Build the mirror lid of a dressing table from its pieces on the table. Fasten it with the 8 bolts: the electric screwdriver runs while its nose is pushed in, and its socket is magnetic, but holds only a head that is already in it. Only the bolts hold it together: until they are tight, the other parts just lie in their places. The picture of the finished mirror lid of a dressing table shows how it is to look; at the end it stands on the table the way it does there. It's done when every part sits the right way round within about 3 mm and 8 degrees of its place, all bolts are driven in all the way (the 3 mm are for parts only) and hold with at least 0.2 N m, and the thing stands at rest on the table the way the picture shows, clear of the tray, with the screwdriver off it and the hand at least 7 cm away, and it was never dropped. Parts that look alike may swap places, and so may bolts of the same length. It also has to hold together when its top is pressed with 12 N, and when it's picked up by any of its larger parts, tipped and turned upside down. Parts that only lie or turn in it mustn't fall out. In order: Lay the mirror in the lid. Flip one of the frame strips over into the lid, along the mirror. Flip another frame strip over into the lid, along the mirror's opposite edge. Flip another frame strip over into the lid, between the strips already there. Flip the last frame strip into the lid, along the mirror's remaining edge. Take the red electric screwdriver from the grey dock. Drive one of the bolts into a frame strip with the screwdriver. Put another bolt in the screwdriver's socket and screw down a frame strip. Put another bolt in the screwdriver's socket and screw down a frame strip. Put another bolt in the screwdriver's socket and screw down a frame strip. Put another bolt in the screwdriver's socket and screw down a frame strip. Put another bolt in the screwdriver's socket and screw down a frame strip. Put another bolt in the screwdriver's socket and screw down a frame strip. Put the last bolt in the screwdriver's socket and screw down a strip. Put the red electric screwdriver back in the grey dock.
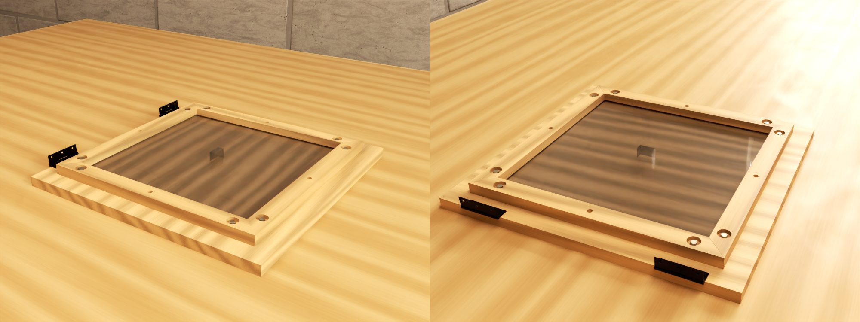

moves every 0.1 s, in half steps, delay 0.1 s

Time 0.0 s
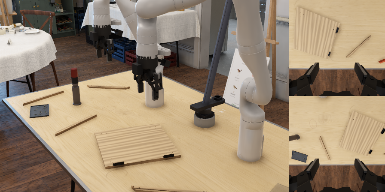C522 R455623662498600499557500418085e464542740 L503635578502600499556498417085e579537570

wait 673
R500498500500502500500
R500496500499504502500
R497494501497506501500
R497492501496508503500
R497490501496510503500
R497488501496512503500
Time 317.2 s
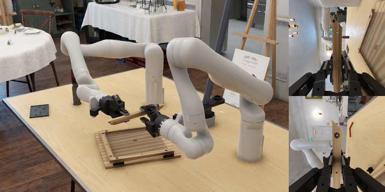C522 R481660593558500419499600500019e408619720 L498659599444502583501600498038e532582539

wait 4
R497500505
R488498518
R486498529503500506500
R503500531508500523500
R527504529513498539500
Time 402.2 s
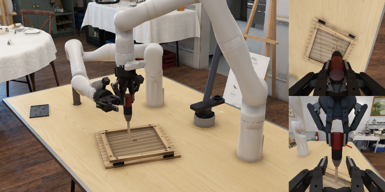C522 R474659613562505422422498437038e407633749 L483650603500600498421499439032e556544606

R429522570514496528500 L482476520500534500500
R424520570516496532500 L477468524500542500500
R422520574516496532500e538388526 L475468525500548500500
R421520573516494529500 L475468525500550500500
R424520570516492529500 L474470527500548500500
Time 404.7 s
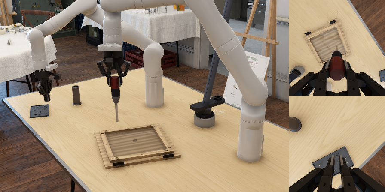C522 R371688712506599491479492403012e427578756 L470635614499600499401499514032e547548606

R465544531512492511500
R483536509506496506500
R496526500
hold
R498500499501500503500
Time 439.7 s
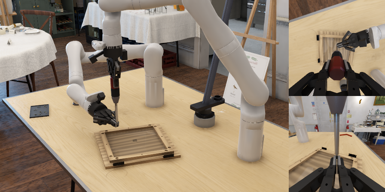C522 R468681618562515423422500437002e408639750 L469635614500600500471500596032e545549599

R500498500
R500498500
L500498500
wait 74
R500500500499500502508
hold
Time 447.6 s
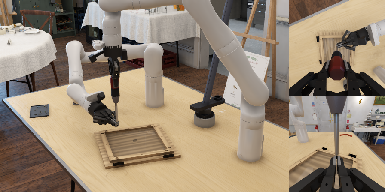C522 R468680618562515423423500437002e408638750 L469635615500600500475500597032e545549599

hold
hold
R493500508
R482496520
R464496535505502498500 L497496505
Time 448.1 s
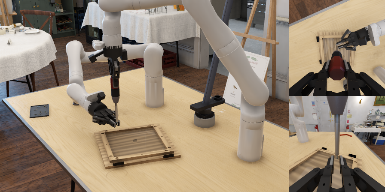C522 R468680618563515423423499437014e408638751 L469635615500600500475500597032e545549599

R449498554516502495500 L494496515
R438502566529504493503 L488504530
R430504573542508491503 L477518545
R426506576548510488503e528362504 L470530559
R419508576550512489494 L468534567
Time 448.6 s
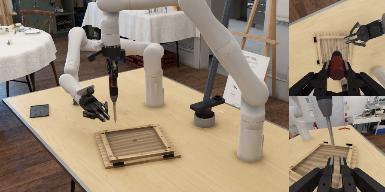C522 R454680633560528425420515442017e412618760 L466637621500600500475500597032e542552602

R420510574550514489500 L468534569
R420510574550518489500 L468536569
R424510575549520491500 L470538561
R424510575548522492500 L475540550
R424510575545524493500 L481538530
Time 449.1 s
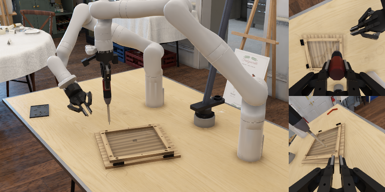C522 R433682654553554435417545469011e421589757 L457647639500600500475500597032e530563613

R422510578545526493500 L491532516
R425512577546526496500 L497520505
R424512575545528498500
R422512574542532498500
R419510576541534500500 L501498498
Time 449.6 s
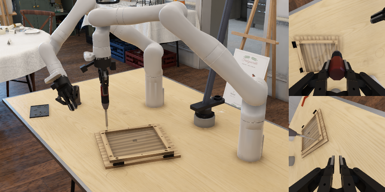C522 R412685675543575450417555511011e428574749 L455654643500600500475500597032e527567615

R419508576540534502500
R419508576539536504500
R420508577538536505500
R423510576537538507500
R423508576535540508500
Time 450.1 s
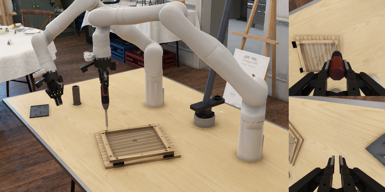C522 R391687696528590468428542556011e431569740 L455654643500600500475500597032e528567615

R426506576534540510500
R426506576533540511500
R425508573531540515500
R426516571528540516500
R434528562523534515500
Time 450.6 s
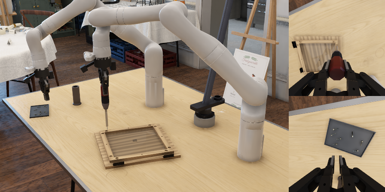C522 R371688716511599489454515587011e430569732 L455654643500600500475500597032e528567615

R450538545518524512500
R476542523510512508500
R491534504503504504500
hold
hold
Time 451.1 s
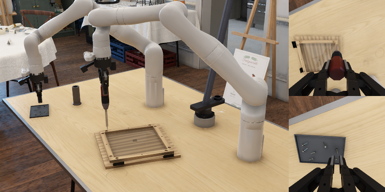C522 R360697726502600500471500596011e425575728 L455654643500600500475500597032e528567615

hold
hold
hold
hold
hold
hold
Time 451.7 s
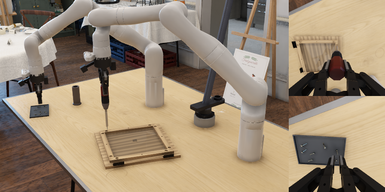C522 R360697726502600500471500596011e426575728 L455654643500600500475500597032e528567615

hold
hold
hold
hold
hold
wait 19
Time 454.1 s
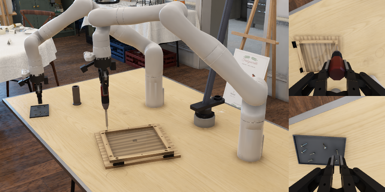C522 R360697726502600500471500596011e426575728 L455654643500600500475500597032e528567615

hold
hold
hold
hold
hold
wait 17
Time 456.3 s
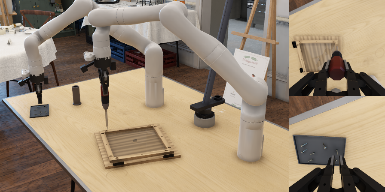C522 R360697726502600500471500596011e426575728 L455654643500600500475500597032e528567615

hold
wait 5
L497506498
L492512498
L495514497
L497508498
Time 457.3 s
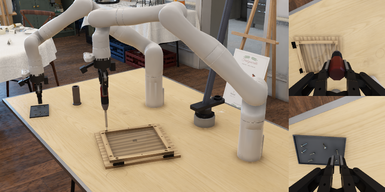C522 R360697726502600500471500596011e426575728 L454656643500600500475500597032e526568615

hold
hold
L503500499
hold
L501498503
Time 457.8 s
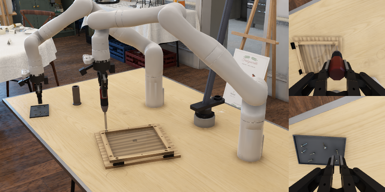C522 R360697726502600500471500596011e426575728 L454657642500600500475500597032e527568615

L498498503
L497498501
L498500499
L501500498
hold
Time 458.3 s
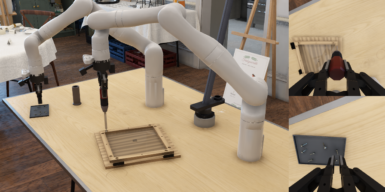C522 R360697726502600500471500596011e426575728 L454657643500600500475500597032e526569615

L502498501
L499498502
L499502502
L499504502
L500502500
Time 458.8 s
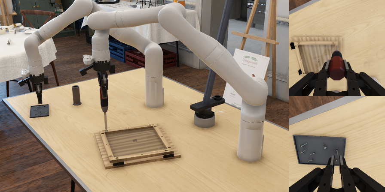C522 R360697726502600500471500596011e426575728 L454658643500600500475500597032e526569615

hold
hold
hold
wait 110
R500500500500500500503
R496504500500494500503 L500502500
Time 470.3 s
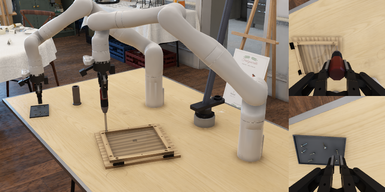C522 R360697726502600500471500596011e426575728 L454659643500600500475500597032e526569615

R489510496500486500503 L500508500
R483516493501478498495 L500512500
R480516491501474498500 L500512500
R484516496500480500500 L500512500
R492518498500490500500 L500512500
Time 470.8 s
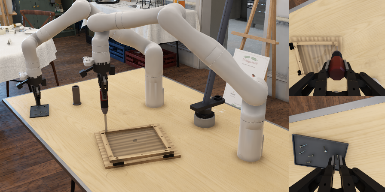C522 R357700725502600501457500590010e423579728 L454660643500600500475500597032e526569615

R497516501
R498512499
R500508500 L501510498
R500504500
R500504500500500500495
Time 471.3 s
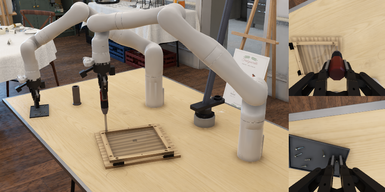C522 R355703725502600501453500588010e421582729 L454660643500600500475500597032e526569615

R500504500500500500495 L500512500
R500504500500500500495
R503498499
hold
R500504500
